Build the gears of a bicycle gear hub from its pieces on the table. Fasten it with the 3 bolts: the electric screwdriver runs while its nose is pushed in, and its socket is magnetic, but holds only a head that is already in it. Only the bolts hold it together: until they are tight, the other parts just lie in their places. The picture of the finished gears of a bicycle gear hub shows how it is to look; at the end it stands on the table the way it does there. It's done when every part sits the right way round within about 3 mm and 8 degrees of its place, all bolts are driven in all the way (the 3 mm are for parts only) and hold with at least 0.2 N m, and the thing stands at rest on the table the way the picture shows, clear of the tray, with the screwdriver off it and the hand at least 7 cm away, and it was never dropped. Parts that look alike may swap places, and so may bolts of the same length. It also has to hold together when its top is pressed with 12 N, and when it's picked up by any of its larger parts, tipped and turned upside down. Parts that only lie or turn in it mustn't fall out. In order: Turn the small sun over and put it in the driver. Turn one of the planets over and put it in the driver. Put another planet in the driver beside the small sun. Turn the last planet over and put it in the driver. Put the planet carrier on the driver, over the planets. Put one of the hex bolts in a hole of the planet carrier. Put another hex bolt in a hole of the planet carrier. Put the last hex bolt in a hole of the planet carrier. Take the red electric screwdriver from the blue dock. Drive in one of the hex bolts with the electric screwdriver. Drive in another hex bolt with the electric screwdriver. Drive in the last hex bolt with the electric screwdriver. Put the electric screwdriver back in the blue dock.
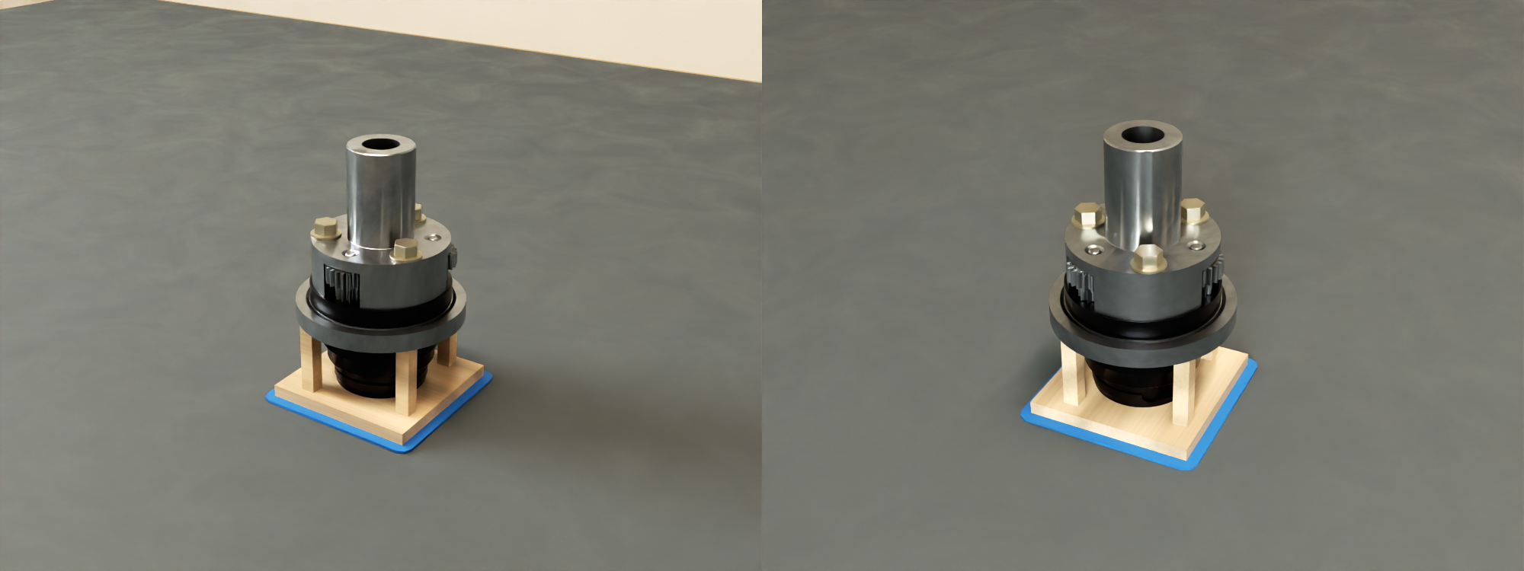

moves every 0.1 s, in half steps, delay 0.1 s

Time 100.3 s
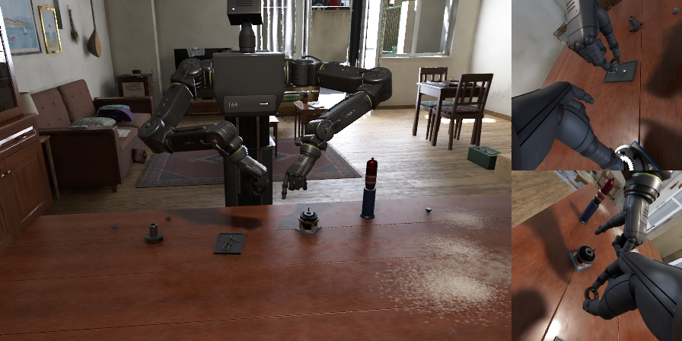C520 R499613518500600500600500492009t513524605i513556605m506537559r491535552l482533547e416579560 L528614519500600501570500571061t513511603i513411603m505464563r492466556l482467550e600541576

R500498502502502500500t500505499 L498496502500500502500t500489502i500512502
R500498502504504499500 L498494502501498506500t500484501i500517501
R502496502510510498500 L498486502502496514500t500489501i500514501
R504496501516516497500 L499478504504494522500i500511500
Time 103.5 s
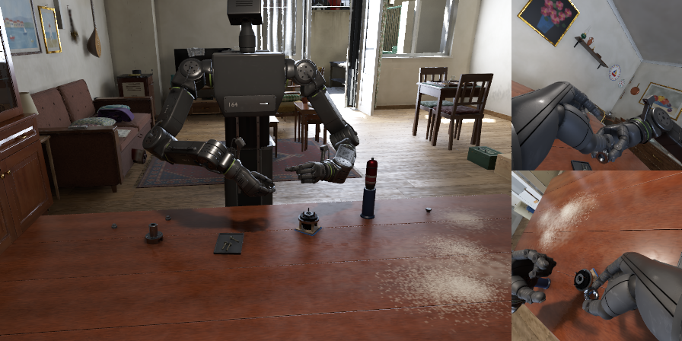C520 R510609521575533557531558425009t513524605i513556605m506537559r491535552l482533547e416588568 L525599523400502492494535593020t513483605i513439605m505464562r492466555l482467550e585599619

R508498509535534494500 L497544507
R510498509534534494500
R508496509534534494500 L498508502
R508496509533534492500
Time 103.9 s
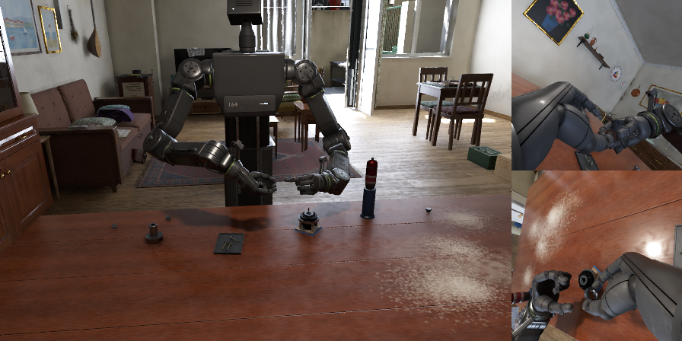C520 R512609522586521546519572433009t513524605i513556605m506537559r491535552l482533547e415590571 L524607524400500492492534594020t513483605i513439605m505464562r492466555l482467550e578604621

R508496509535534492500
R508498509535534494500
R509496507535534494500
R507496507535534494500
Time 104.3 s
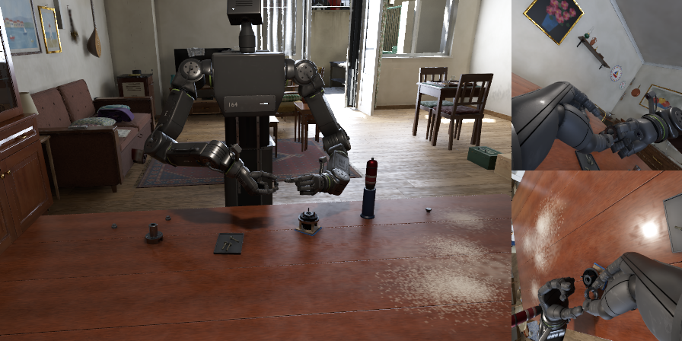C520 R513608522594510532510583445009t513524605i513556605m506537559r491535552l482533547e415593574 L524607524400500492492534594020t513483605i513439605m505464562r492466555l482467550e578604621

R507496507534532494500
R508496509530530495500
R507498507524524496500
R505498507518518497500
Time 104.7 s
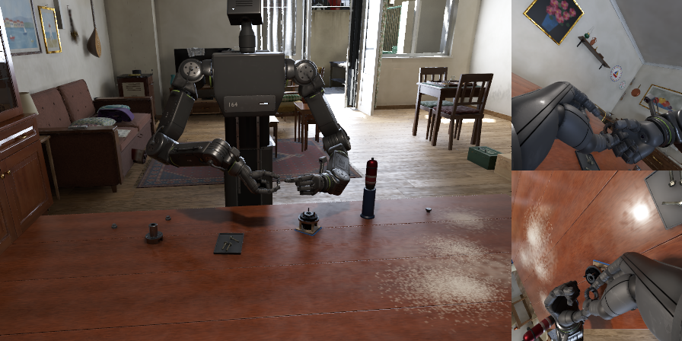C520 R515607523599503516504592460009t513524605i513556605m506537559r491535552l482533547e415595577 L524607524400500492492534594020t513483605i513439605m505464562r492466555l482467550e578604621

hold
R501498504506506499500
hold
hold
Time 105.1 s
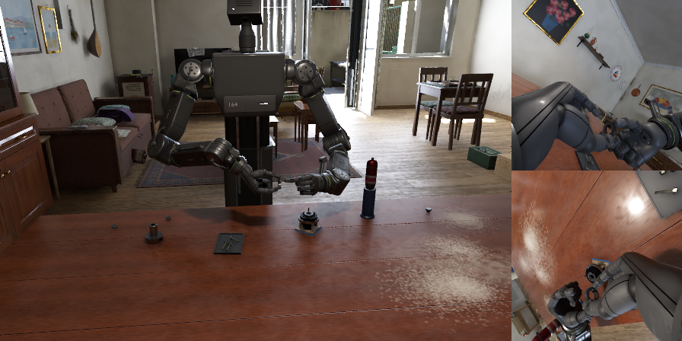C520 R515607523600501509502594466009t513524605i513556605m506537559r491535552l482533547e416597578 L524607524400500492492534594020t513483605i513439605m505464562r492466555l482467550e578604621

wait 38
Rt500505499
hold
hold
hold
hold
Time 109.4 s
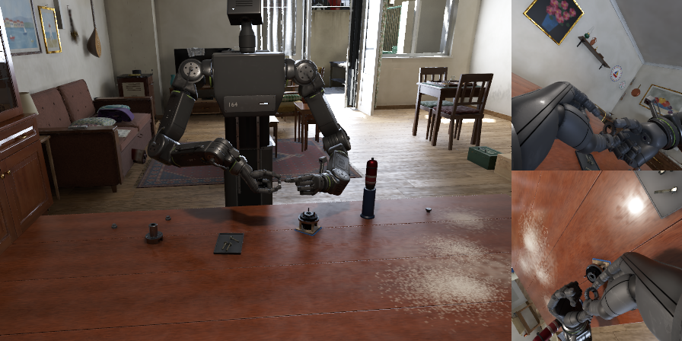C520 R515607523600501509502594466009t513524605i513556605m506537559r491535552l482533547e416597578 L524607524400500492492534594020t513483605i513439605m505464562r492466555l482467550e578604621

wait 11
L496500501500498502500
L494502501
L488504500500496502500
L482504501500494502500
L476504500
